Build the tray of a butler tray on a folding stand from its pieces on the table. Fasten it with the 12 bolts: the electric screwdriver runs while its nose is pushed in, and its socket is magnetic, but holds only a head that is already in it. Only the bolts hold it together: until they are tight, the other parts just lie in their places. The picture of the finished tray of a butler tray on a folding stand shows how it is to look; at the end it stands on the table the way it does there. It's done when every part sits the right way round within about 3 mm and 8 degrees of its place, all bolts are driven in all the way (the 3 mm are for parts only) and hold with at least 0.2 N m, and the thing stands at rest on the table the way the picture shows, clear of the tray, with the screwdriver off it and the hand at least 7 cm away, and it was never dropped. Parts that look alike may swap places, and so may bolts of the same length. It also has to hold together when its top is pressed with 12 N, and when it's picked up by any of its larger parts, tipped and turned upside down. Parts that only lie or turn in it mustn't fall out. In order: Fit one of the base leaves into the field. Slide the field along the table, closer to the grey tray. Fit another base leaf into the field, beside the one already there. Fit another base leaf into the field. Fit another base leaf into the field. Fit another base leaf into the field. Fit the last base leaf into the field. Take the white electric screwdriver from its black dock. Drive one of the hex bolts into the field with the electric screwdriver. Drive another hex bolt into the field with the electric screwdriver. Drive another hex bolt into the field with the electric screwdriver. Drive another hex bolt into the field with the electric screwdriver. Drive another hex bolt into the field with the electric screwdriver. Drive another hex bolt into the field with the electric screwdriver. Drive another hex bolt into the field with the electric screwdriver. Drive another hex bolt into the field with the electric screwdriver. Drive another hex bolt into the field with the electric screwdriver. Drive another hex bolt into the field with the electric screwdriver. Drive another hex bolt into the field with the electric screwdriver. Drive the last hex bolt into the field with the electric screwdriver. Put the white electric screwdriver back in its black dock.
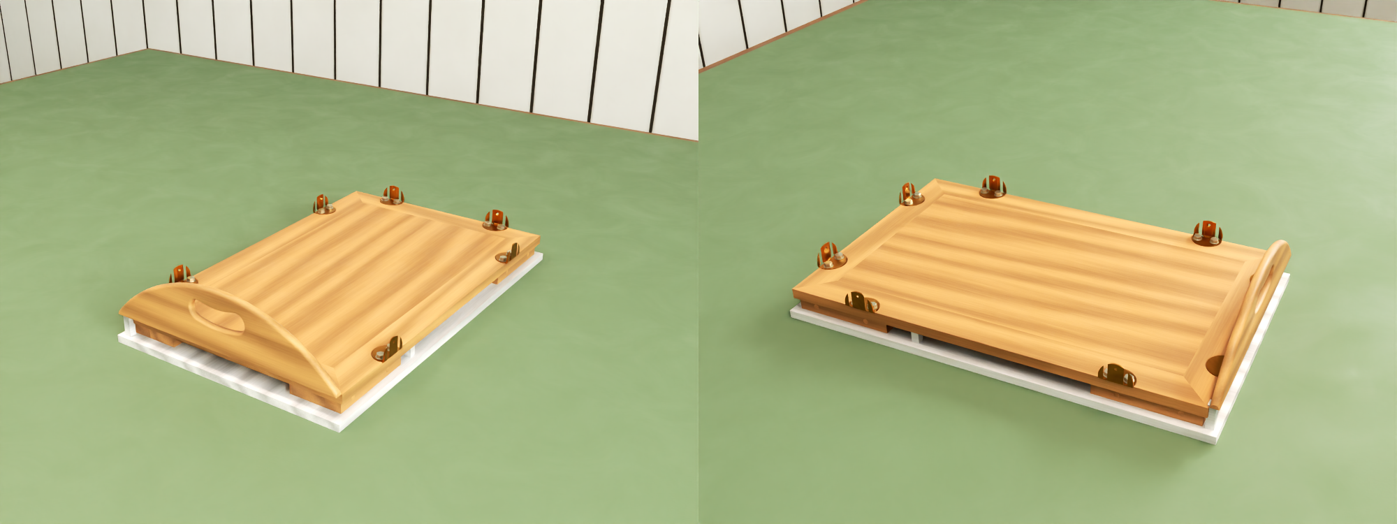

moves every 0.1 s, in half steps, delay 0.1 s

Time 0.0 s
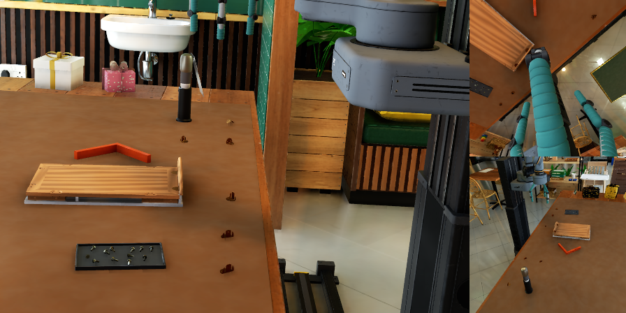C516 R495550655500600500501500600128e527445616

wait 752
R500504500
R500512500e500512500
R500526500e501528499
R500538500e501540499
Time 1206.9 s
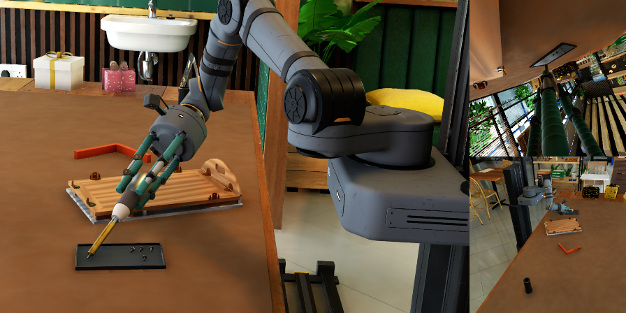C516 R461611566462547421592530473037e506530593

hold
hold
hold
hold
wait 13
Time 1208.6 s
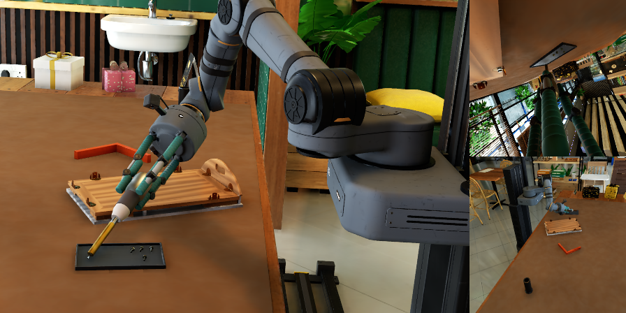C516 R461611566462547421592530473037e506530593

hold
hold
hold
hold
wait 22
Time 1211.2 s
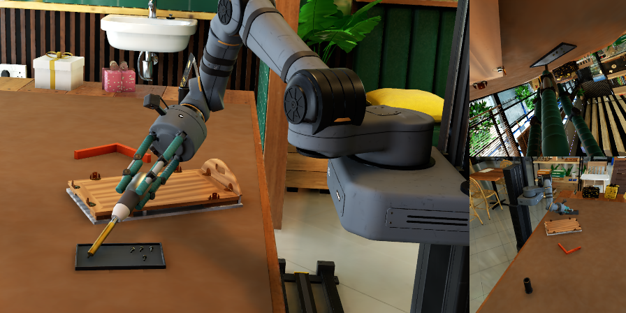C516 R461611566462547421592530473037e506530593

hold
hold
hold
hold
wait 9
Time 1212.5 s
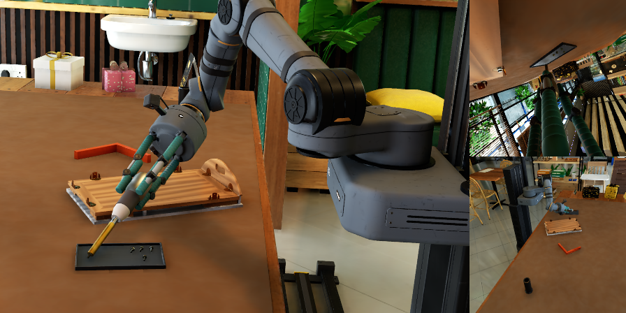C516 R461611566462547421592530473037e506530593

R500490500
R500476500e500478500
R501462501e499462501
R501452501e499452501
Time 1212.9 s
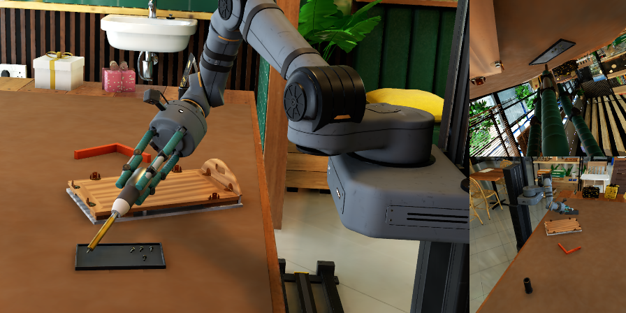C516 R460608566462547421592530473037e506528592

R500444500e500444500
R501436499e499438501
R501434501e500436503
R501438501e500438503
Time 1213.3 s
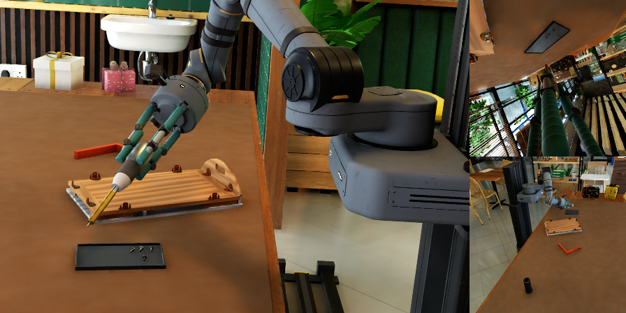C516 R461595566462547421592530473037e506516592

R500444500e499444501
R500452500e499454501
R500462500
R500478500e500478500
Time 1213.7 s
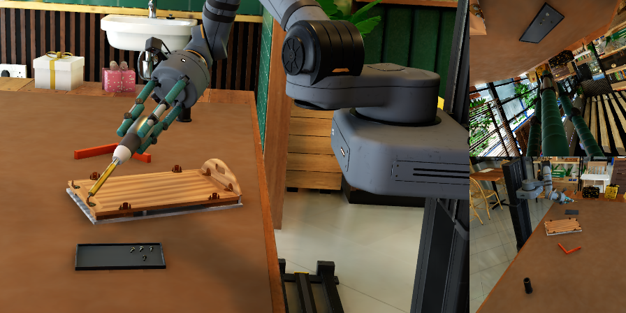C516 R461584566462547421592530473037e506504592

hold
hold
hold
hold
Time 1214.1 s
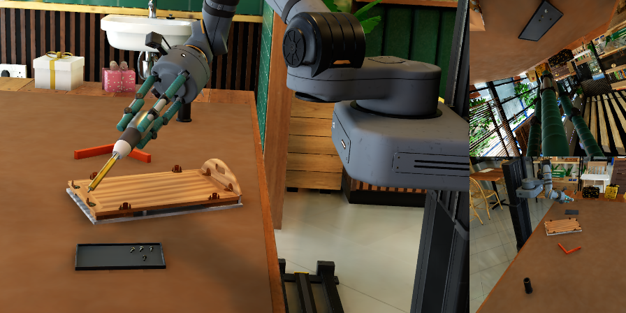C516 R461582566462547421592530473037e506501593

hold
hold
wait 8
R498496504501500499500
R494492511506500497500
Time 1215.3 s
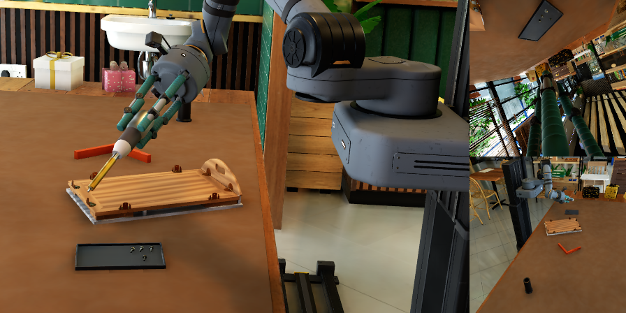C516 R461582566462547421592530473037e506501592

R488488519511500495500
R484484529516500493500
R478480538522500491500
R470478542526500489500
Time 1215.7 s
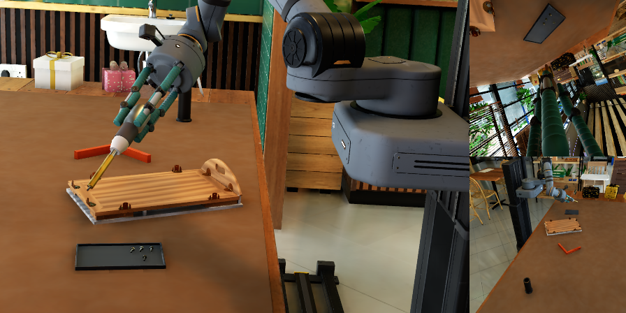C516 R458580570464555425593528476037e506497590

R468476541530500488500
R468478541530500488500
R466478543530502488500
R465478541529502487500
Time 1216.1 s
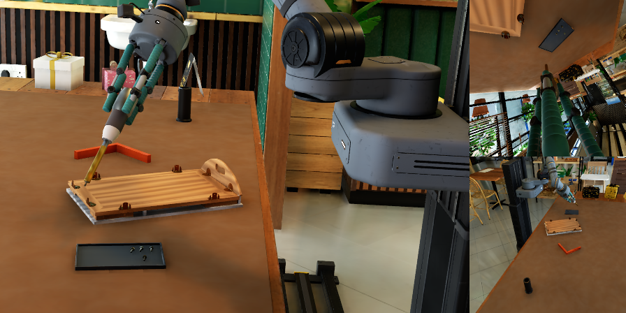C516 R452576579471574439596523482037e503491583

R462480536529500487500
R462484533529500490500
R464492534529500490500
R465498536530500488500
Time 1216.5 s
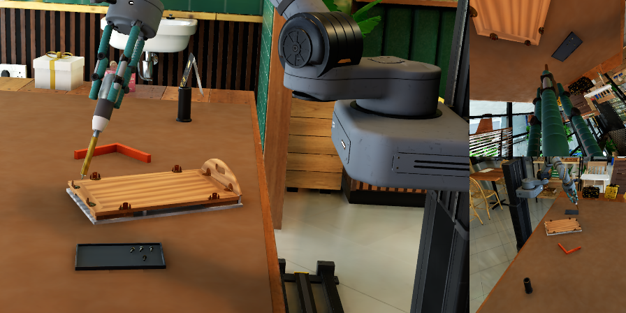C516 R444572587479588457598516487037e498489578

R464504534530500488500
R462508533530500488500
R464512529530500488500
R465514530529500490500
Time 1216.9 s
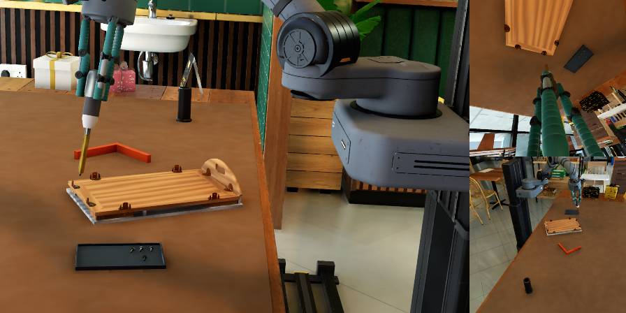C516 R436573595489597478599509490037e490491575

R466518540526500489500
R464520553522500491500
R470520556514500495500
R479518553507500499500
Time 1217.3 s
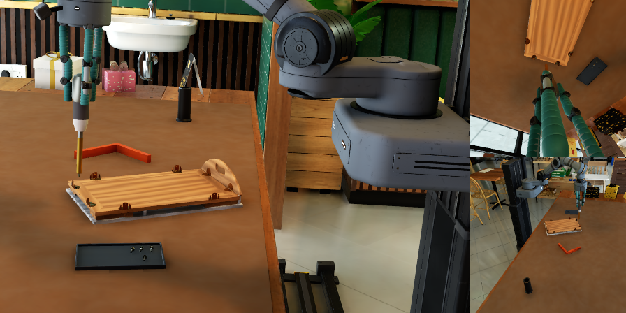C516 R428577603498600498600501491037e480498575

R487510542504500502500
R493506531
R495502515
R498500507
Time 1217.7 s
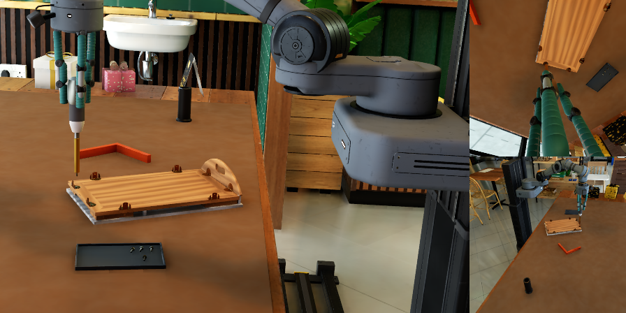C516 R425580613499600502600501491037e477504582

hold
hold
R501496499501500499500
hold
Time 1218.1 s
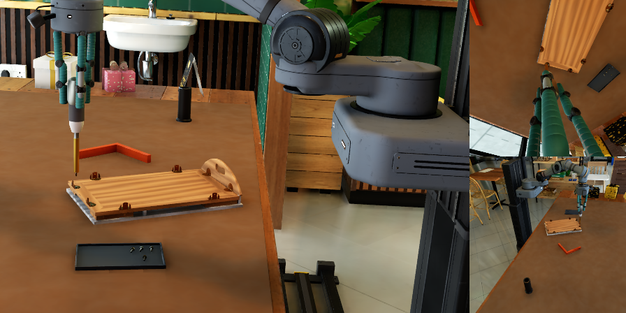C516 R424580614499600502600501491037e476504583

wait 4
R500498500
hold
hold
hold
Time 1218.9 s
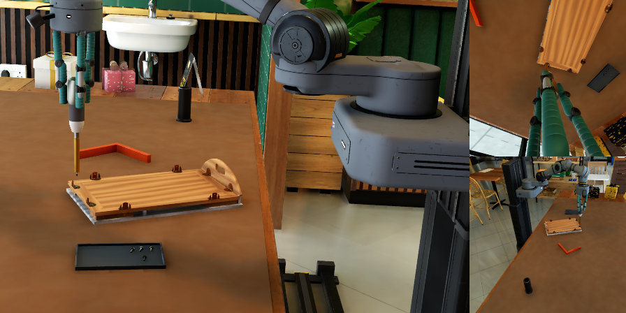C516 R424580613500600503600501491037e476504583

hold
hold
hold
hold
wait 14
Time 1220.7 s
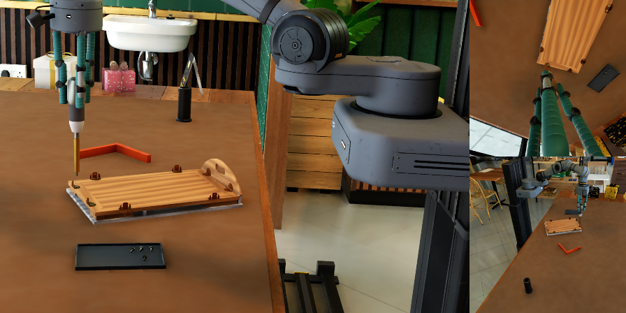C516 R424580613500600503600501491037e476504583

hold
hold
hold
hold
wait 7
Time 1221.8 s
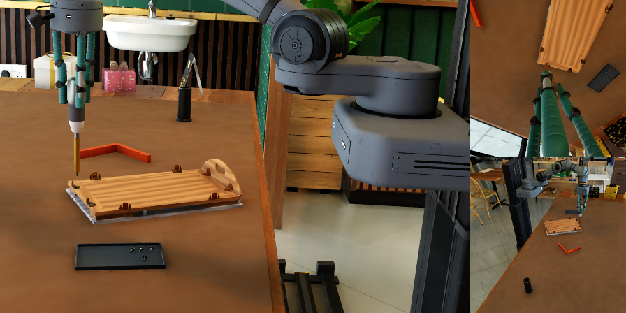C516 R424580613500600503600501491037e476504583

hold
hold
hold
hold
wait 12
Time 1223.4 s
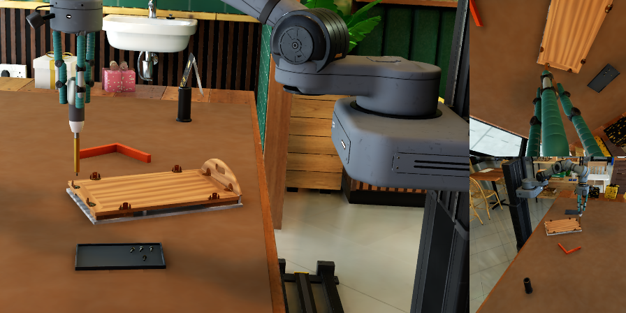C516 R424580613500600503600501491037e476504583

hold
hold
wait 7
R499502499
R497508497
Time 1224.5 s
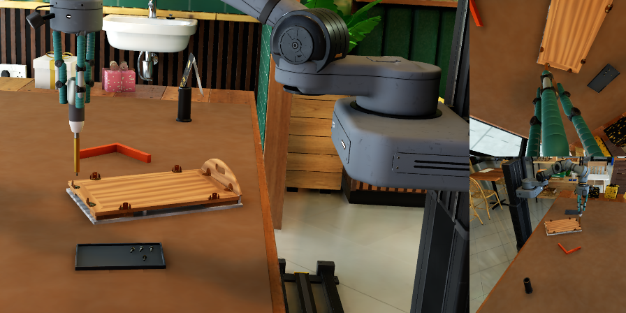C516 R424580613500600503600501491037e476504583

R496510496
R500508497
R501506499
hold
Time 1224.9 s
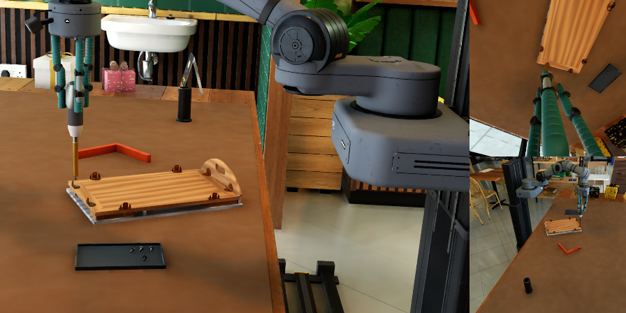C516 R424582613500600503600501491037e476505582

hold
hold
hold
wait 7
R500502500
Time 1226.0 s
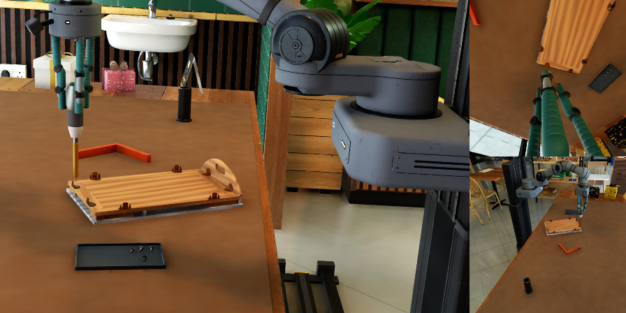C516 R424583613500600503600501491037e476505582

R501504499
R500506497
R499504499
R499504501
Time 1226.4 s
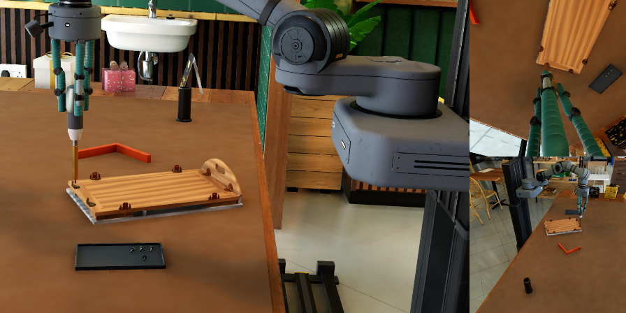C516 R424584613500600503600501491037e476506582

R499502501
R499502499
R499504499
R499506499
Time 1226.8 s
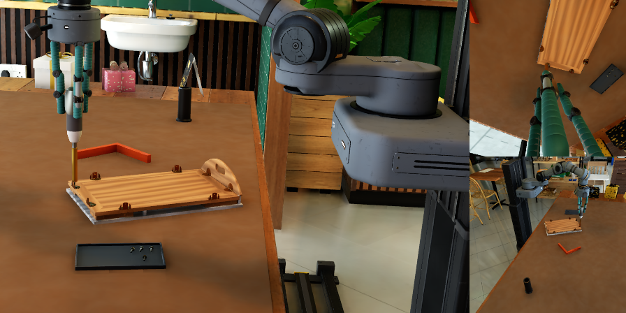C516 R423585613500600503600500491037e475507582

R500506500
R500506500
R500504500
R500502500
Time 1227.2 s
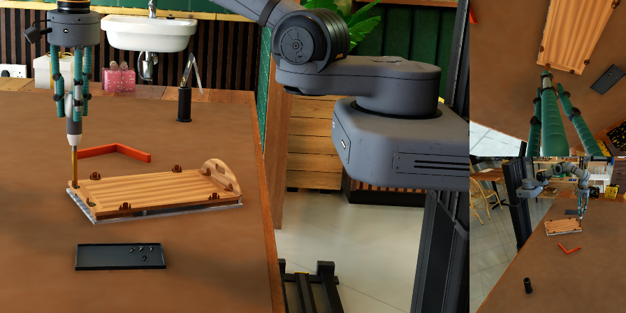C516 R423587613500600503600500491037e475508582

R501504499
R501506499
R500506500
R500508500
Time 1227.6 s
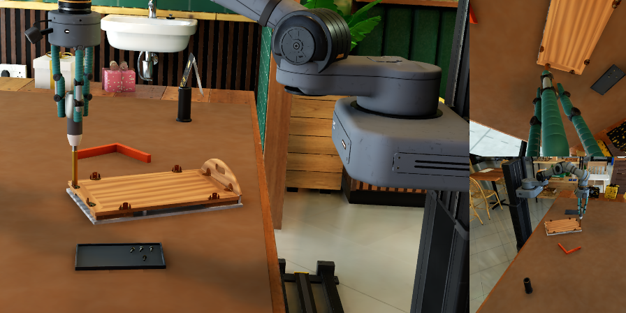C516 R424587613499600503600501491037e475507582

hold
R501508499
R501510499
R501512499
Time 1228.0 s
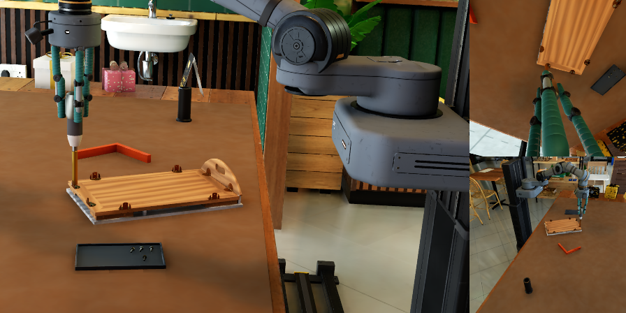C516 R424587613499600503600501491037e475507582

hold
R499510499
hold
R499512501
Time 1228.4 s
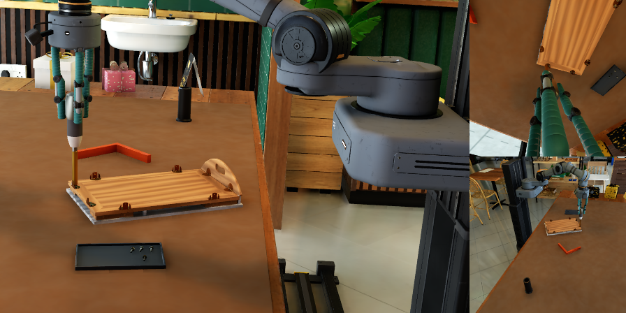C516 R424588613499600503600501491037e475508581

hold
hold
R499510499
hold
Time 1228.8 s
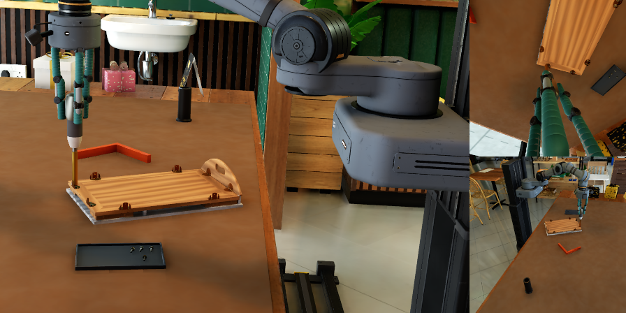C516 R423588613499600503600501491037e475508582

R499512499
hold
hold
hold
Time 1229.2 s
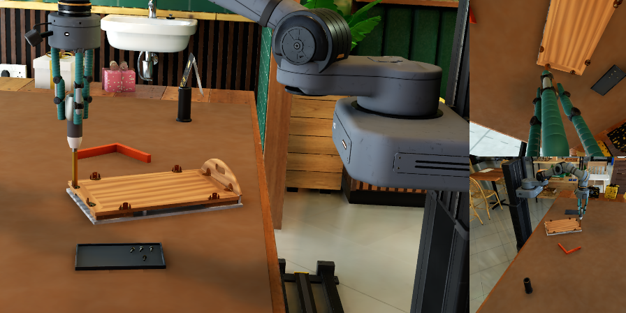C516 R423588613499600503600501491037e475508582

hold
hold
hold
hold
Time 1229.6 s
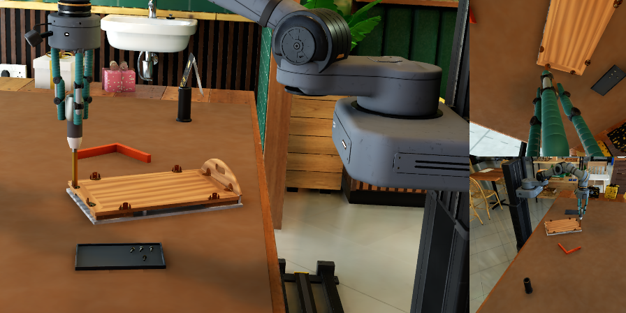C516 R423588613499600503600501491037e475508582

hold
hold
hold
hold
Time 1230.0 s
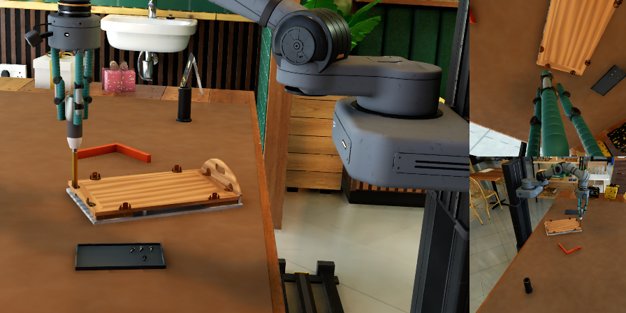C516 R423588613500600503600501491037e475508582

hold
hold
hold
hold
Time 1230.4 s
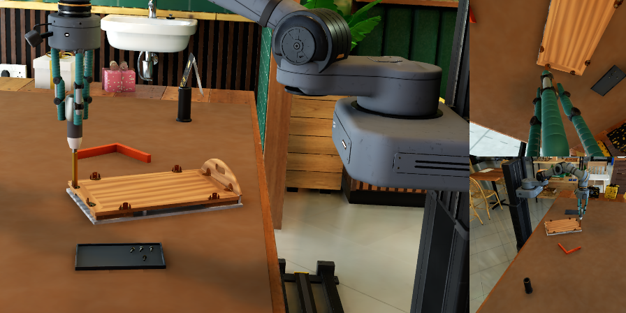C516 R423588613499600503600501491037e475508582

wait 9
R499500499
R499492499
R499492499499496501500
R500494500499494501500
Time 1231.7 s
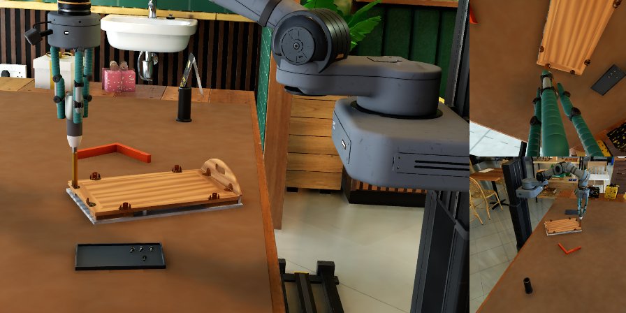C516 R423587613500600503600501491037e475508582

R500494500499492501500
R500492500500492500500
R500494500500498500500
R500494500499504501500
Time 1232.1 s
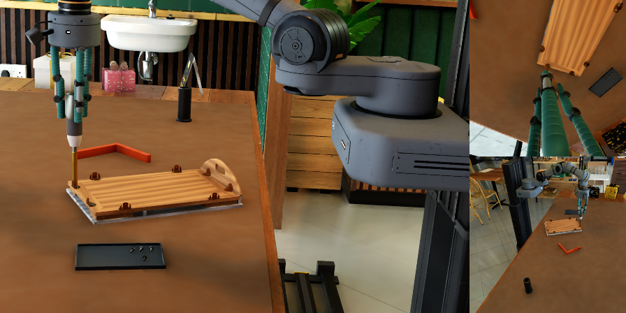C516 R423587613500600502600500496037e475507582

hold
R500496500500500500500
R500496500
hold
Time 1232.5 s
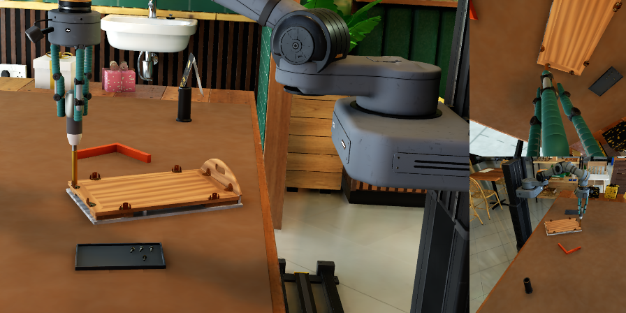C516 R423586613499600502600501495037e475507582

hold
hold
hold
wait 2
R501494499
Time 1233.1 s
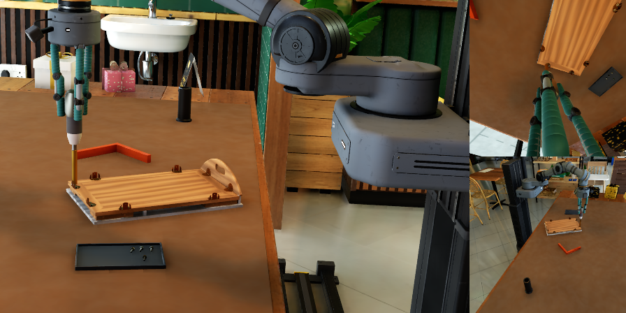C516 R423586613499600502600501495037e475507582

R503488500
R504482502
R505476506
R507474507
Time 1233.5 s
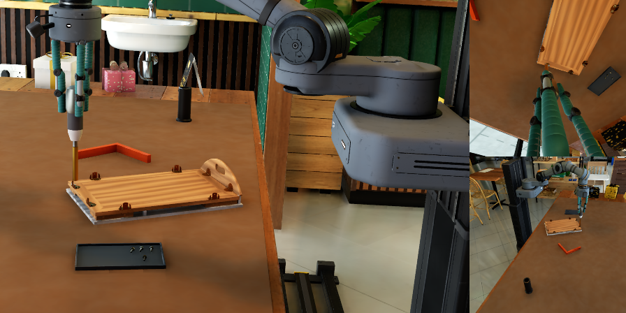C516 R424584613499600502600501495037e476506582

R507476504
R504484502
R501492501
hold
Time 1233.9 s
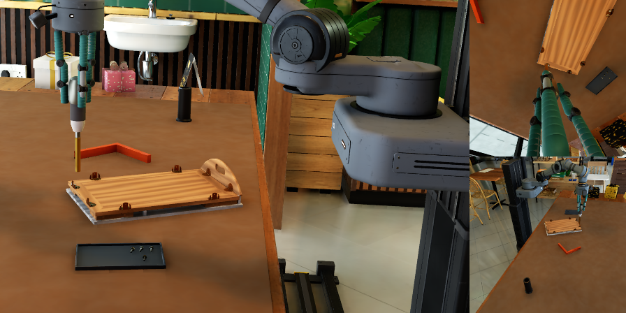C516 R425580614499600502600501495037e477503583

hold
hold
hold
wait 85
R504498493500498500500e503502489
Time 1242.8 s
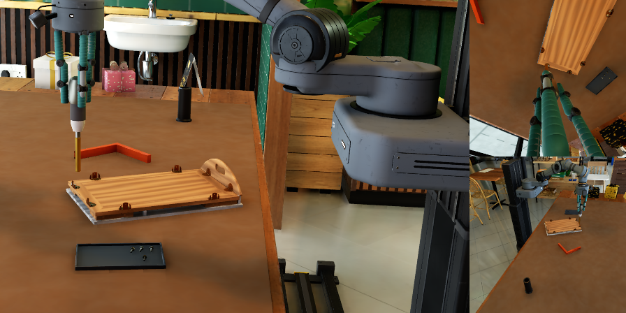C516 R425580614499600502600501495037e477504583

R509498483500494500500
R519496465503490500500
R531492449503486500500
R542490433500482500500
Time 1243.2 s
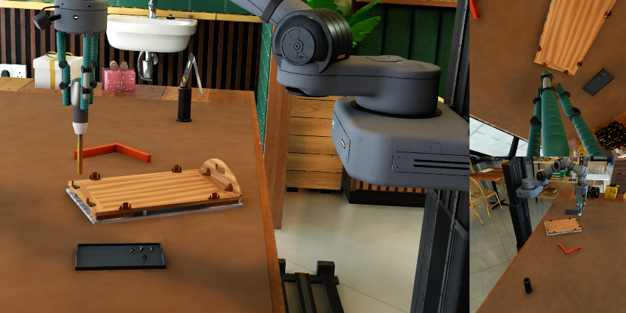C516 R428580609499600503600501501037e479502579

R548488425499480499500
R552492421500478497500
R554494414500476497500
R551496408500476497500
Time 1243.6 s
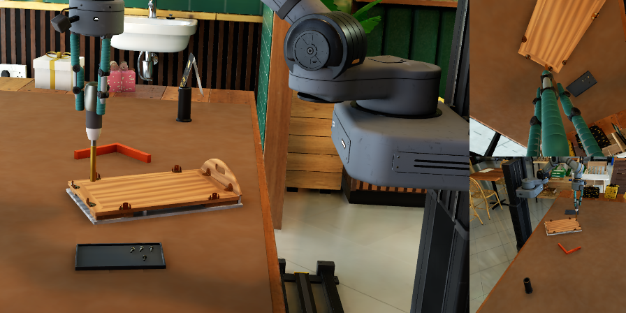C516 R438578593498600503599502517037e488492564

R550494407500476497500
R550496407500476497500
R551500405500476497500
R550508407499476499500
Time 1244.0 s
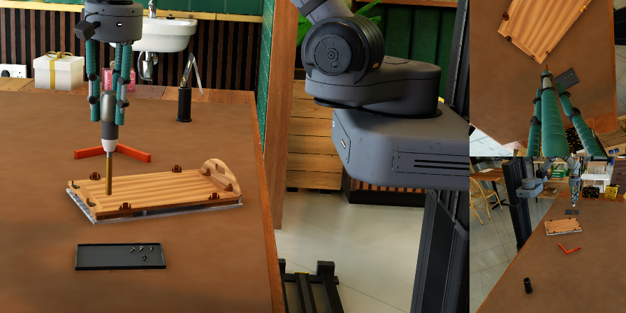C516 R449578572497600503594501535037e499483549

R545516414499476499500
R542520422499478499500
R538520432500482497500
R531516449500486497500
